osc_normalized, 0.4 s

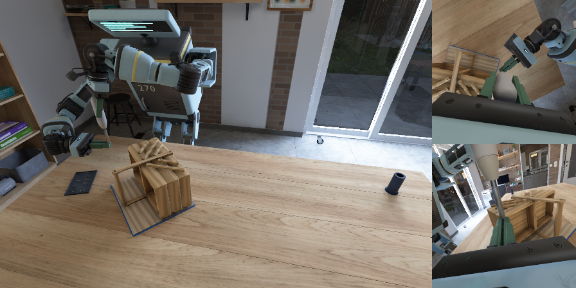R 521 -43 947, -25 97 -4, 97 25 0, 3. L 524 -39 1095, 20 -17 -97, -65 -76 0, 33. Base. Camera 1211 565 1468, -82 -18 -54, -21 98 0

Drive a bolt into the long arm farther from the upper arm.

[0.000, 0.000, 0.000, 0.000, 0.000, 0.000, 0.92, 0.000, 0.000, 0.000, 0.000, 0.000, 0.000, 1.00, 0.000, 0.000, 0.000]
